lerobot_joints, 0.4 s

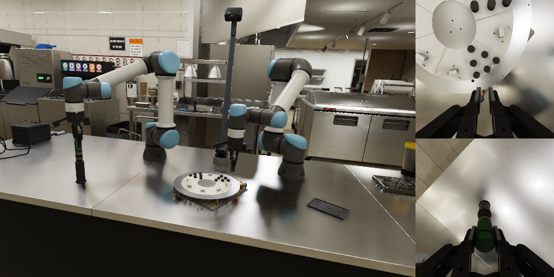R joints -38 1 112 112 90 2, 511 -599 196, -1 0 -100, -64 -77 0, 30. L joints 28 -3 130 127 89 127, 336 113 112, -1 -1 -100, -99 -15 1, 14. Camera 1476 231 532, -95 -21 -25, -23 97 5
{"right_j1.pos": -37.6, "right_j2.pos": 0.9, "right_j3.pos": 111.8, "right_j4.pos": 112.3, "right_j5.pos": 90.1, "right_j6.pos": 2.4, "right_grip.pos": 35, "left_j1.pos": 28.4, "left_j2.pos": -3.3, "left_j3.pos": 130.0, "left_j4.pos": 126.6, "left_j5.pos": 88.9, "left_j6.pos": 127.1, "left_grip.pos": 17}

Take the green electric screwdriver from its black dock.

{"right_j1.pos": -37.6, "right_j2.pos": 1.0, "right_j3.pos": 111.8, "right_j4.pos": 112.4, "right_j5.pos": 90.1, "right_j6.pos": 2.5, "right_grip.pos": 0, "left_j1.pos": 14.4, "left_j2.pos": -10.6, "left_j3.pos": 137.3, "left_j4.pos": 126.4, "left_j5.pos": 89.9, "left_j6.pos": 105.2, "left_grip.pos": 17}
